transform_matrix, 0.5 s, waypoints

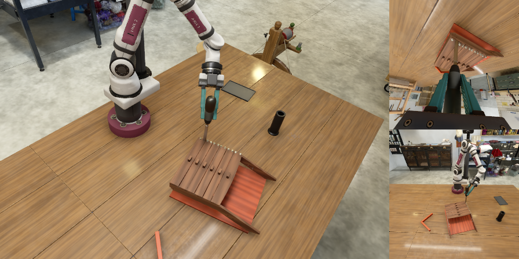R 320 89 202, 46 -54 -70, 76 65 0, 29. Camera 682 -484 829, -41 56 -72, 75 65 8
matrix: -0.455 0.764 0.458 0.320 0.536 0.645 -0.544 0.089 -0.711 -0.002 -0.703 0.202; gripper: 0.029

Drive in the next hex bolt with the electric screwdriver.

matrix: -0.456 0.764 0.456 0.320 0.536 0.645 -0.545 0.088 -0.710 -0.004 -0.704 0.196; gripper: 0.000
